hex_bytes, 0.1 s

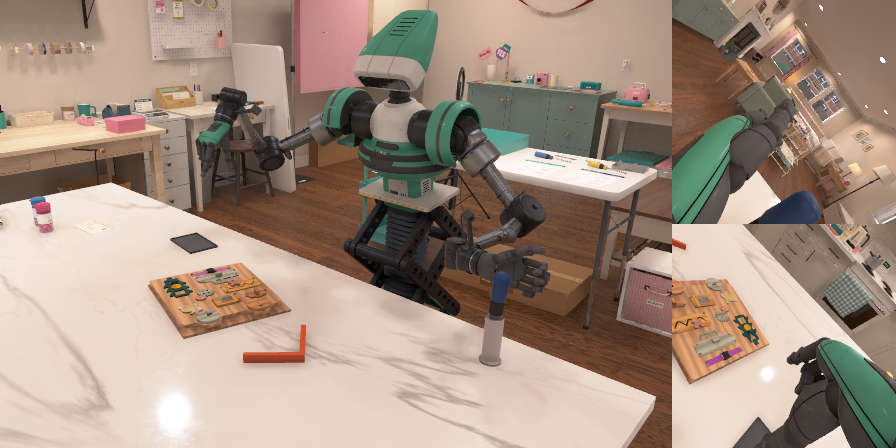R -342 437 1691, 0 100 0, -52 0 -85, 71, tips 15 -12 123, 16 104 124, 6 44 74, -10 41 65, -21 39 60. L 392 516 1127, -4 -6 -100, -100 1 4, 0, tips 64 -95 80, 23 -81 105, 5 -84 111, -13 -79 106, -32 -68 91. Base. Camera 713, 1 34 94, 100 -2 0

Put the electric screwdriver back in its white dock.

8008008008008008004288008008008008008008008008008008008008008008007FA7FE73A800800800FFF800800800800800800800800800800800800800800800800800800
